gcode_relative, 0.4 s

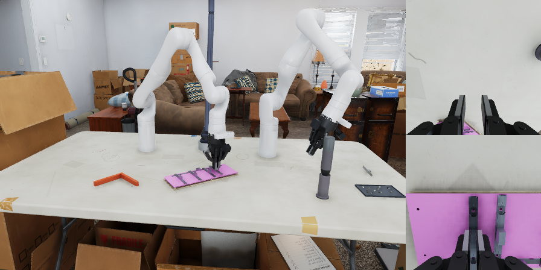R 356 84 51, 0 0 -100, 60 -80 0, 7. L 364 483 145, 1 -39 -92, 99 15 -6, 20. Camera 1583 190 542, -95 -13 -28, -13 99 0

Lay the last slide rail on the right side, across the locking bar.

T1 G91 G1 X0.0 Y0.0 Z0.0 A0.0 B0.0 C0.0 S0.0
T2 G91 G1 X-22.9 Y79.3 Z-14.6 A7.1 B5.8 C21.1 S20.0
